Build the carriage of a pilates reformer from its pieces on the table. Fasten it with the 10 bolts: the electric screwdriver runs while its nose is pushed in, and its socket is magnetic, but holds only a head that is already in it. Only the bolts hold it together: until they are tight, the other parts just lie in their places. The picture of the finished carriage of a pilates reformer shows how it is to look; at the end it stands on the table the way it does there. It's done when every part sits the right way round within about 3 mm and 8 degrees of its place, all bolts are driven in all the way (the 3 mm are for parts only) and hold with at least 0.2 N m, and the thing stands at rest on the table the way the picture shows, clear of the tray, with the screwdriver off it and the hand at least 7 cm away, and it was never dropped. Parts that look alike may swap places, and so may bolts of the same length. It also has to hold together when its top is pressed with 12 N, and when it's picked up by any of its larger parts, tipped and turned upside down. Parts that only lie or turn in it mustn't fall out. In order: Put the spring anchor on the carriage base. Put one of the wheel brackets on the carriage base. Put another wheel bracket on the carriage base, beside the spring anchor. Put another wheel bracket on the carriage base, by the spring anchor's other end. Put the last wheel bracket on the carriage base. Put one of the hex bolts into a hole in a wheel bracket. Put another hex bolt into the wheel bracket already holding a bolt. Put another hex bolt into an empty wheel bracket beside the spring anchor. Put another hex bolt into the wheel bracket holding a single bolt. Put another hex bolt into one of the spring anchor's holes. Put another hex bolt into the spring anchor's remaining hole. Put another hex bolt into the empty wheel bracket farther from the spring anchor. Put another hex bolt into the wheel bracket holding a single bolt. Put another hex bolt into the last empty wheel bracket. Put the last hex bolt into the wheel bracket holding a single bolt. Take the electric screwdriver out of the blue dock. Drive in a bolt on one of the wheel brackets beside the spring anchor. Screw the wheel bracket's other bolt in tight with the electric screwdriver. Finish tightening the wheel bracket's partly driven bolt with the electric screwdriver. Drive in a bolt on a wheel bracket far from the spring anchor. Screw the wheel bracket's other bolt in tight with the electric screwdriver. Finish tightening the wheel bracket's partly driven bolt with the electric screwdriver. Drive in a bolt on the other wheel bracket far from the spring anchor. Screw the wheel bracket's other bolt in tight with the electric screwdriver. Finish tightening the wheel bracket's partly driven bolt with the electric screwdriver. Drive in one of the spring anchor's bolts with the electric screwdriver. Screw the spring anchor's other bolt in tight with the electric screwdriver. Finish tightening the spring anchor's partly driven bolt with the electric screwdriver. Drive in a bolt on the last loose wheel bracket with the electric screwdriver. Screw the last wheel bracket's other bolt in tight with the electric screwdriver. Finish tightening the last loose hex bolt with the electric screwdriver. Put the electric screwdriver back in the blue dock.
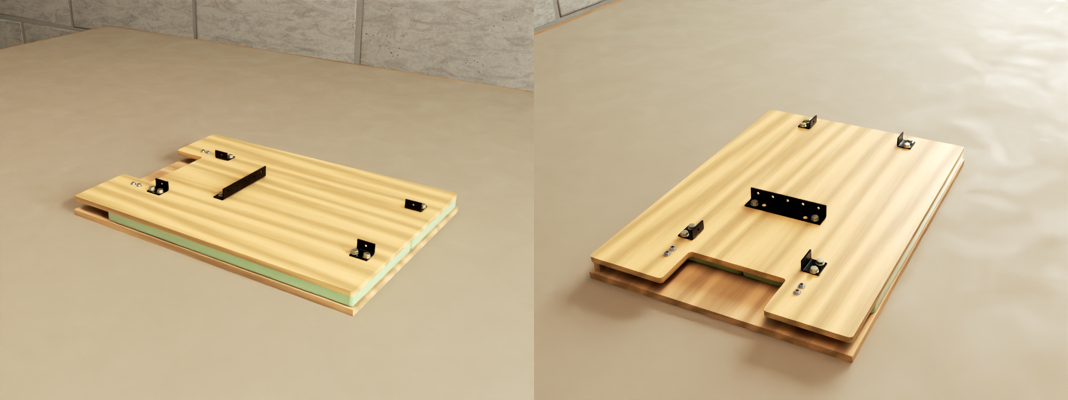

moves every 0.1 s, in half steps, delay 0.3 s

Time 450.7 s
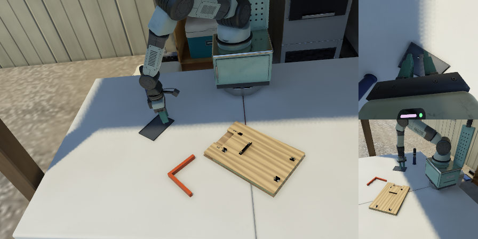C542 R450714493508600500506500400028e483584490

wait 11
R500502500500500500496
R500506500
R502510500500500500496
R502510502
R500510502500500500496
R500510500
R498512500500500500496
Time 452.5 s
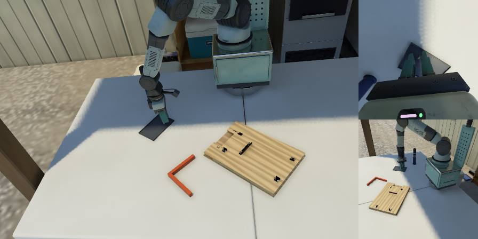C542 R450716493509600500506500400020e483585490

R498512500
R500510500
R502508500
R502506500
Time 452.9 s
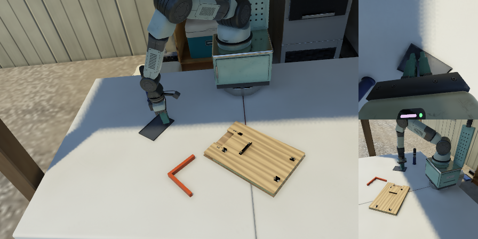C542 R450718493509600500506500400012e481587490

R500506500
R500504502500500500503
R500504502
hold
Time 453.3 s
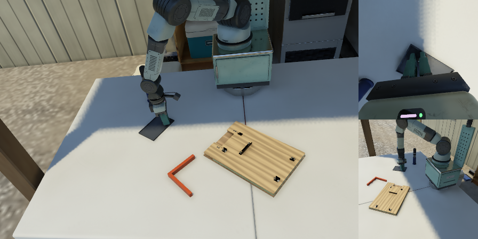C542 R450720493509600500506500400012e480588490

R500500500500500500496
hold
hold
R500502500500500500497
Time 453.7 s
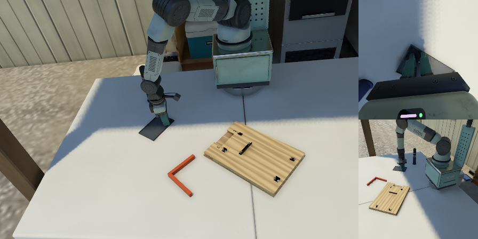C542 R450721493509600500506500400015e480588490

R500502500500500500497
R500500500
R500500502500500500497
hold
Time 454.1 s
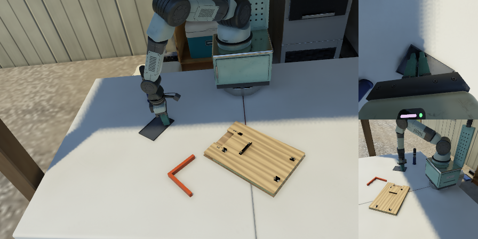C542 R450721493509600500506500400010e480589490

hold
hold
hold
hold
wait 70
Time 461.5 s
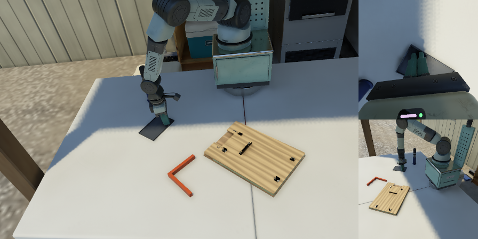C542 R450721493509600500506500400006e480589491

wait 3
R500496500
R500484502
R500472502
R500462500
R500446498
R498422498
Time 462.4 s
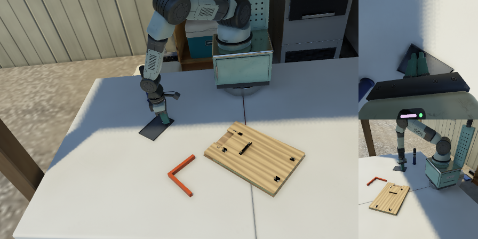C542 R450718493509600500506500400006e480587491

R503404496
R507402495500498498500
R513404494500494498500e559444511
R520406491501484496500
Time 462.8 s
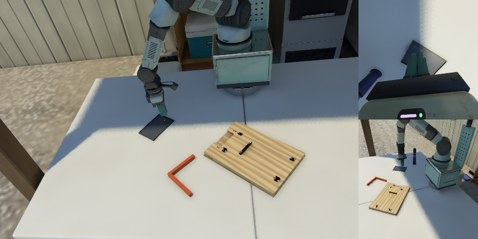C542 R450704493509600500506499400006e487578492

R530410489504474490500
R543416484504460486500
R552420480506448485500
R556430478509440483500
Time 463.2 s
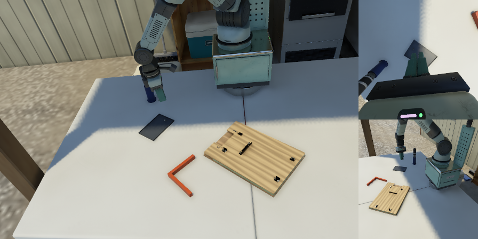C542 R454683491511599501515499401006e500564495

R558444479511434481500
R557460483513432482500
R555470482515432484500
R551478482516434486500
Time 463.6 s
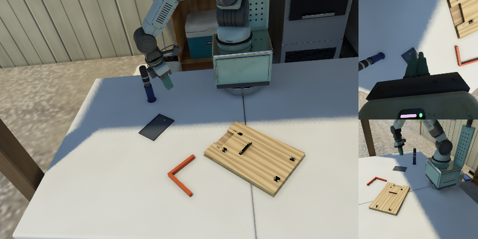C542 R467665487520597515558500419006e512554501

R547484481518436489500
R545490483520436491500
R543496484521436493500
R543500486521440497500
